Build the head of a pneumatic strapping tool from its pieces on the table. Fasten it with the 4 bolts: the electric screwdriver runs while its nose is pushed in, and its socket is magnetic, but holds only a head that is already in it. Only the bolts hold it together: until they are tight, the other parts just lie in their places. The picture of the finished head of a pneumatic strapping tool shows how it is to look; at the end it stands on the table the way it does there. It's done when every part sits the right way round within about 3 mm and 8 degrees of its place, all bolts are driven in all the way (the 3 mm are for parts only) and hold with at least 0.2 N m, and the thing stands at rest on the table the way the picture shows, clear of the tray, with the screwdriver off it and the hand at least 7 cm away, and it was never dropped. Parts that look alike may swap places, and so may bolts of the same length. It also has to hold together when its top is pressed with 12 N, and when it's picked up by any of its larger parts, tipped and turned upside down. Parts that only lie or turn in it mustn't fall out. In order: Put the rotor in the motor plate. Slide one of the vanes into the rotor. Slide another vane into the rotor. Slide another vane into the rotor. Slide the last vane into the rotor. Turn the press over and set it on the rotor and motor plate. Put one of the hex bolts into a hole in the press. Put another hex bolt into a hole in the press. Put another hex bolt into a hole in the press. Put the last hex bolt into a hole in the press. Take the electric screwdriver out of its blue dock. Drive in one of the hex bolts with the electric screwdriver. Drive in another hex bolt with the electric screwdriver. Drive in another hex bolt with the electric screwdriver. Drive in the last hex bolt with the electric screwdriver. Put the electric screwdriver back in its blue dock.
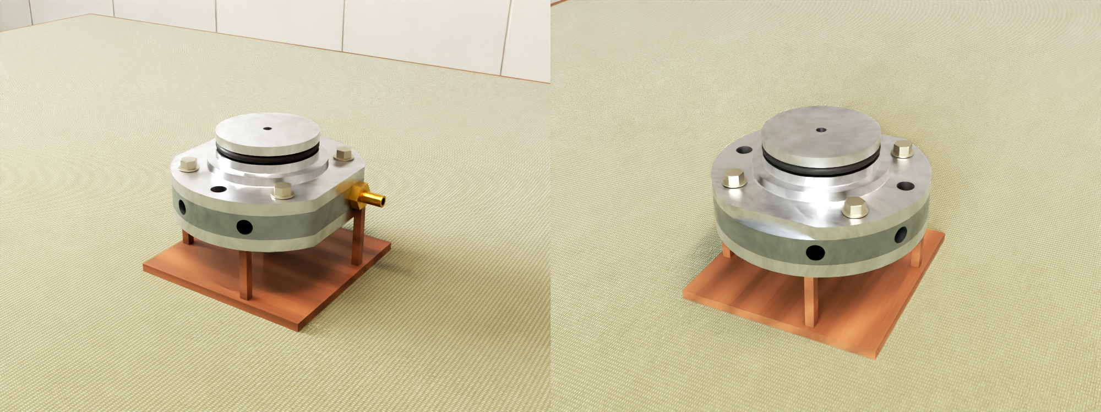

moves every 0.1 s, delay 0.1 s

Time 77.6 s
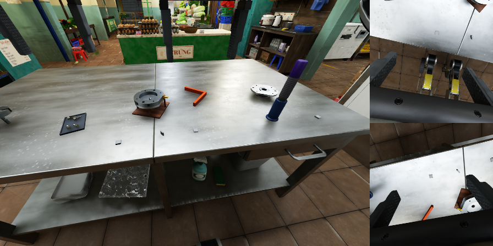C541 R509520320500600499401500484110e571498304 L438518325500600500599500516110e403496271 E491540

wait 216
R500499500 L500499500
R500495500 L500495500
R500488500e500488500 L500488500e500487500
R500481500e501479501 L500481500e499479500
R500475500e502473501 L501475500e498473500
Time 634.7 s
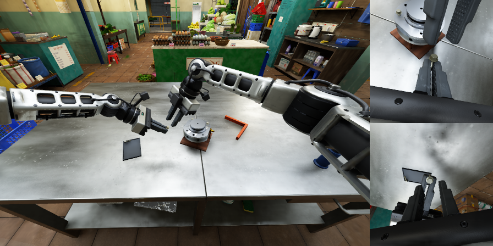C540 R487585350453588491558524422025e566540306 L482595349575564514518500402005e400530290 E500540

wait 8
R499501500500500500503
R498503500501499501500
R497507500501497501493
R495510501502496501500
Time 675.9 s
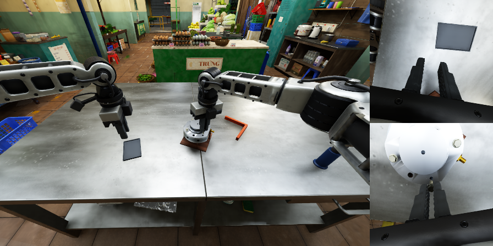C540 R521598354500600499592500539009e573537305 L449585334500600500482500598024e395526286 E500540

R500503501
R500504501
R500505500501500499500
R500505500
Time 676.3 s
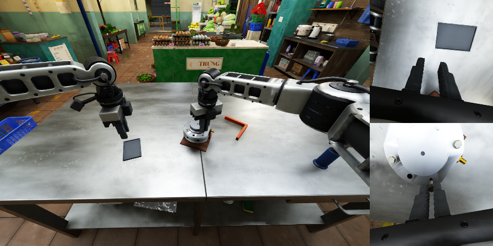C540 R521599354500600499592500538009e573538305 L449585334500600500482500598024e395526286 E500540

R500504500
hold
R500501500
R500502500
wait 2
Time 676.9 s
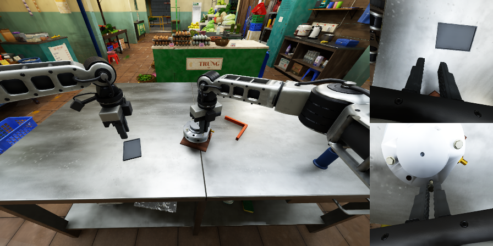C540 R521601354501600500592499538009e573538305 L449585334500600500482500598024e395526286 E500540

R499503500
R499505500
R500506500
R500504499
R500505499
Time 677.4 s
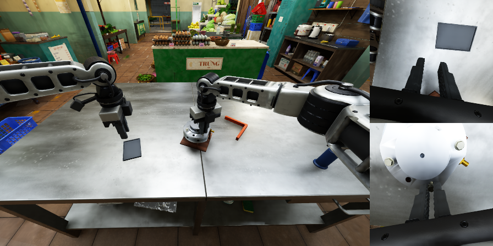C540 R521602354501600500592499539009e572539305 L449585334500600500482500598024e395526286 E500540

R500506500
R500505500499500500500
R500503500
R500502500
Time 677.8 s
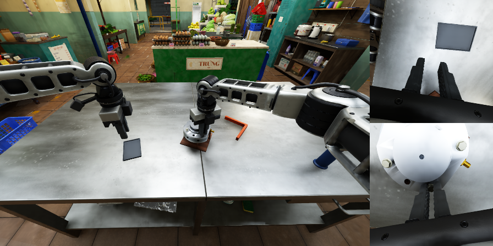C540 R521604354501600500592499538009e572540305 L449585334500600500482500598024e395526286 E500540

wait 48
E496500
E477500
E447500
E412500
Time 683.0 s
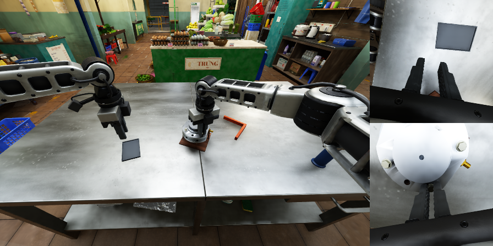C540 R518604355501600500591499541009e570540306 L446585333500600500480500598024e394526283 E499540

E385500
R500501499 E370500
E372500
E390500
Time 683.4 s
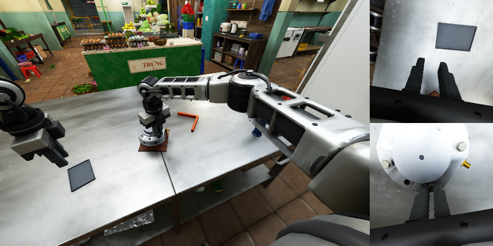C540 R464604350501600501566499575009e532540328 L408585300500600500441500580024e381526233 E474540

E421500
hold
hold
hold
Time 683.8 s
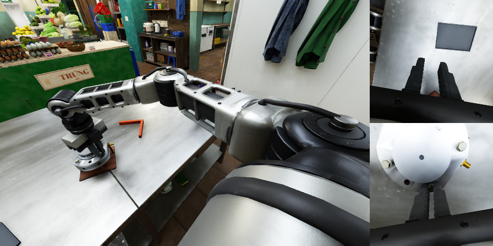C540 R420604326500600501532499595009e491540332 L388585259500600500414500551024e389526186 E451540

hold
hold
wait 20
R501501499499500500515
R501501499499500500510
